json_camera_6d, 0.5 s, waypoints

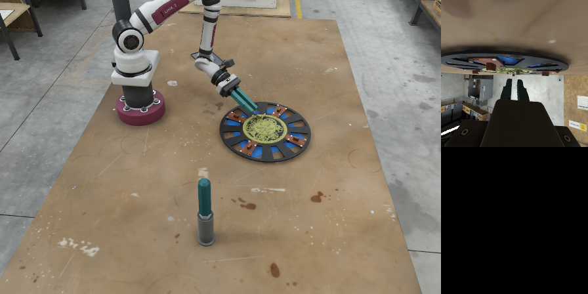R 109 -134 1236, 69 70 -17, 67 -54 50, 11. Camera 1563, 0 -72 -69
{"arm": {"position": [0.109, -0.134, 1.236], "rotation": [-0.264, 0.460, 0.848, 0.673, -0.542, 0.504], "gripper": 0.011}}

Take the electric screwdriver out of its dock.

{"arm": {"position": [0.109, -0.136, 1.232], "rotation": [-0.251, 0.451, 0.857, 0.685, -0.543, 0.486], "gripper": 0.026}}
